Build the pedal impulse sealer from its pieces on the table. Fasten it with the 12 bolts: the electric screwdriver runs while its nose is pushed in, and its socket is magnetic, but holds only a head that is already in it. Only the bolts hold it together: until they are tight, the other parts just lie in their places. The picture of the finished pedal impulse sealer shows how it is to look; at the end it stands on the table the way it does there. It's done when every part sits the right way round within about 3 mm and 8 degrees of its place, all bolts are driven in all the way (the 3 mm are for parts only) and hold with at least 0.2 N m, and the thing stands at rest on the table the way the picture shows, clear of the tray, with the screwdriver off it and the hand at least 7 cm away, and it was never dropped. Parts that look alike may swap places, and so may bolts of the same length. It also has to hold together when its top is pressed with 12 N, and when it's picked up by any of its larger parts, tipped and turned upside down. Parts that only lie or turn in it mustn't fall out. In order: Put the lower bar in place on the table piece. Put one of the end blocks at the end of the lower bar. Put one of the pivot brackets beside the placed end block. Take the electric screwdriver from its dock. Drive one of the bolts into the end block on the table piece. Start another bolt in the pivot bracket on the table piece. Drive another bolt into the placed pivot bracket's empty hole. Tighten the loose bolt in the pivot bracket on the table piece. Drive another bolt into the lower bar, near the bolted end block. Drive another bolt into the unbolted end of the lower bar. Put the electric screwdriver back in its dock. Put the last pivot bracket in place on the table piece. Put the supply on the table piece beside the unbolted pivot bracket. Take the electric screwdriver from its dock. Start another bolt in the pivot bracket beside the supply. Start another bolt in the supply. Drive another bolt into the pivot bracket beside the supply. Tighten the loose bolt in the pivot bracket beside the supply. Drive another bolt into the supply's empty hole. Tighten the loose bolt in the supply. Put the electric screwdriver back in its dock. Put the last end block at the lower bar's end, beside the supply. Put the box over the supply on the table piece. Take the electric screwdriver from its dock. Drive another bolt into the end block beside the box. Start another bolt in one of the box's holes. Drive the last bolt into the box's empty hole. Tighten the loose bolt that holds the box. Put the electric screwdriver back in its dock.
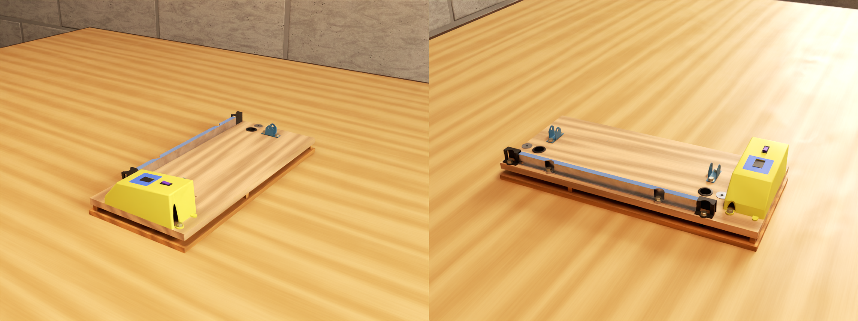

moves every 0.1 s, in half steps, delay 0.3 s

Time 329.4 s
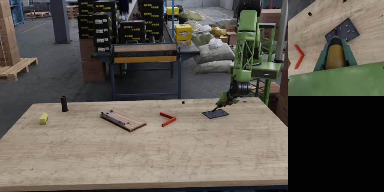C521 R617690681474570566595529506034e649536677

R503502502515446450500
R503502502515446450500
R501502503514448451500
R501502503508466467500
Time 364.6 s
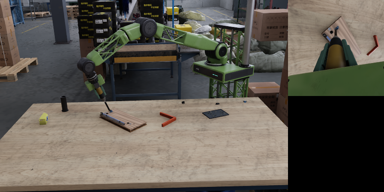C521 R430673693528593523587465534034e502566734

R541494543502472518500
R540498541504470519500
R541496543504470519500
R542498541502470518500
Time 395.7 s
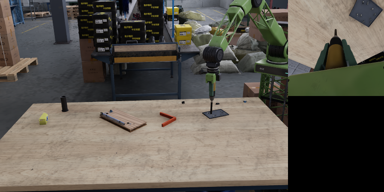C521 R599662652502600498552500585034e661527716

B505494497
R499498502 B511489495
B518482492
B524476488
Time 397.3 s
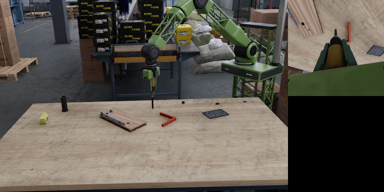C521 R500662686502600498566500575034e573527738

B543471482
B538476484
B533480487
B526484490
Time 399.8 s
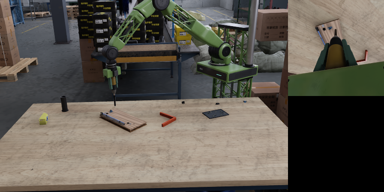C521 R447668707502600497573500568034e523530751

hold
hold
hold
hold
hold
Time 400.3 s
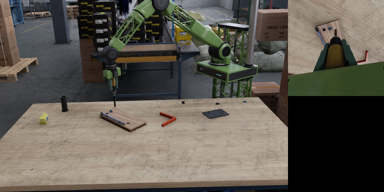C521 R447669707502600497573500568034e523530751

hold
hold
hold
hold
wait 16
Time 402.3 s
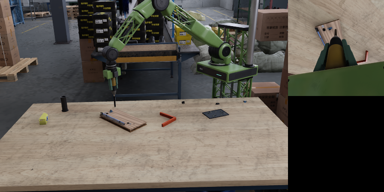C521 R447669707502600497573500568034e523530751

hold
hold
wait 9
R497502498
R492506497
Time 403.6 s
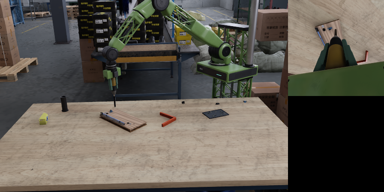C521 R447669707502600497573500568034e523530751

R488510497
R483512496
R482514495
R485512494
R491506496
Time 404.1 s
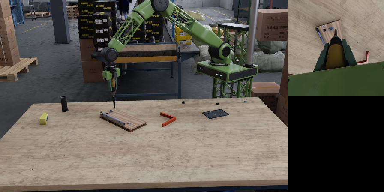C521 R445670706502600498573500568034e521534750

R495504497
hold
hold
hold
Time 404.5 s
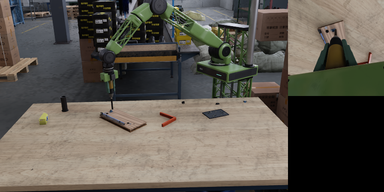C521 R442673705502600497573500568034e519537749

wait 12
R498500499
hold
R500502500
R500500500
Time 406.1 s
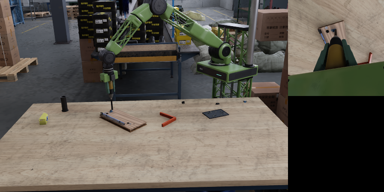C521 R442674705502600497573500568034e519537749

R500502500
hold
R500500500
R500500500
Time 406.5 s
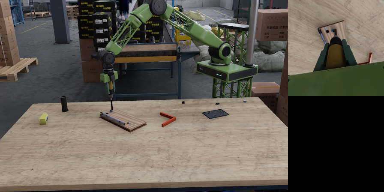C521 R442674705502600497573500568034e518537749

R500502500
R500502500
hold
R500500500
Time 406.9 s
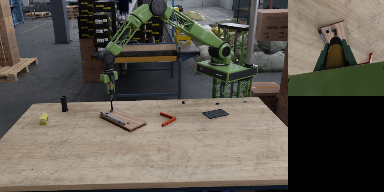C521 R442675705502600497573500568034e518538749

R500502500
R500504500
R500498500
hold
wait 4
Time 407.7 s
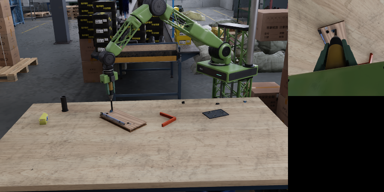C521 R442675705502600497573500568034e518538749

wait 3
R501500498
hold
R502500501
R502500504
R499500504
R496500502
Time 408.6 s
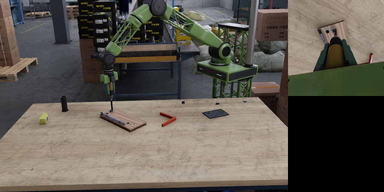C521 R442675705502600497573500568034e518538748

R496500499
R498500496
R501500496
R502502497
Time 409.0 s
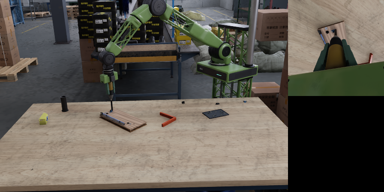C521 R441675705502600497573500568034e518538749

R503502499
R504502501
R503500502
R502500504
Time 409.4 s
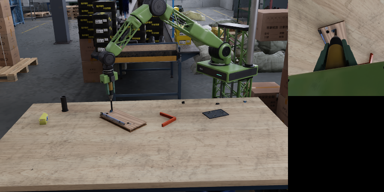C521 R442675704501600498573501568034e518538748

R499500502
R497500501
hold
R498498499
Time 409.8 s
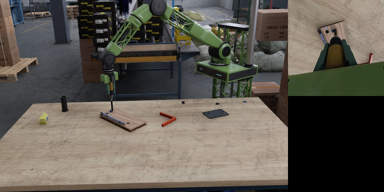C521 R442675705502600497573501568034e518538749

R498500499
R500502500
R500504500
hold
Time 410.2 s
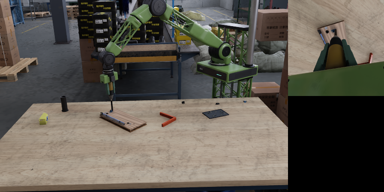C521 R442675705503600497573500568034e518538749

R498506499
R497506501
R497508501
hold
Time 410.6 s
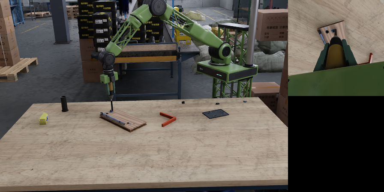C521 R442676705502600498573500568034e518538748

R500506500
R500506500
hold
hold
